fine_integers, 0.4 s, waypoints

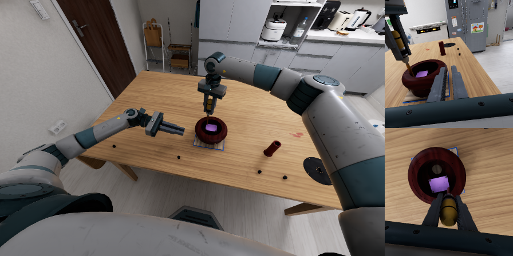R 662 33 934, 0 0 -100, 34 94 0, 29. L 507 150 910, 0 -98 -20, -100 0 -1, 14. Base. Camera 129 17 1432, 61 13 -78, 20 -98 0
66173,3313,93384,-5495,-30877,-52,2943,50742,15003,90988,13569,-13638,11118,1387,0,0,0

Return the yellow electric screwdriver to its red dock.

65972,2965,97449,-5485,-30812,-47,1943,50808,15009,90947,13569,-13637,11117,1387,5,-1,-3
